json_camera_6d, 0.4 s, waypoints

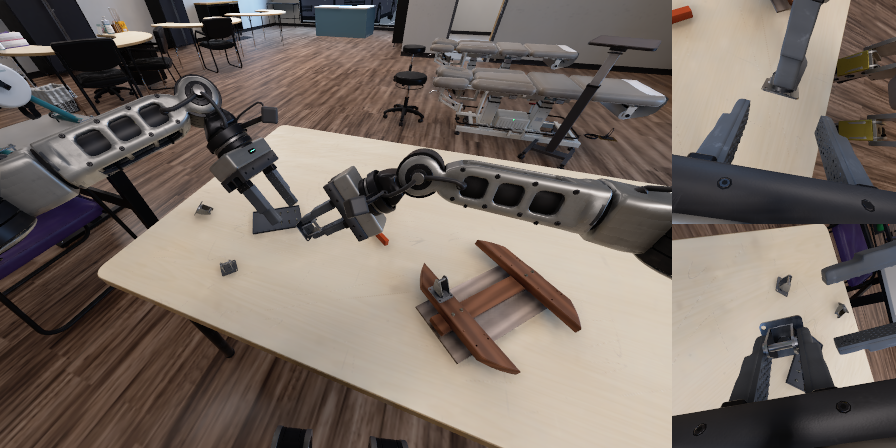R -41 2 448, -78 36 51, -54 -80 -26, 25. L -99 -30 441, 56 77 32, -25 52 -82, 61. Base. Head 5 45. Camera 517, 0 -71 -71
{"right": {"position": [-0.041, 0.002, 0.448], "rotation": [-0.316, 0.481, -0.818, -0.542, -0.799, -0.260], "gripper": 0.025}, "left": {"position": [-0.099, -0.030, 0.441], "rotation": [0.792, -0.373, -0.484, -0.252, 0.522, -0.815], "gripper": 0.061}, "base": [0.000, 0.000, 0.000], "head": [0.089, 0.785]}

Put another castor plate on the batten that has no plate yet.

{"right": {"position": [0.039, 0.005, 0.465], "rotation": [-0.623, 0.235, -0.746, -0.393, -0.919, 0.038], "gripper": 0.001}, "left": {"position": [-0.101, -0.033, 0.440], "rotation": [0.792, -0.372, -0.484, -0.255, 0.520, -0.815], "gripper": 0.061}, "base": [0.000, 0.000, 0.000], "head": [0.088, 0.785]}
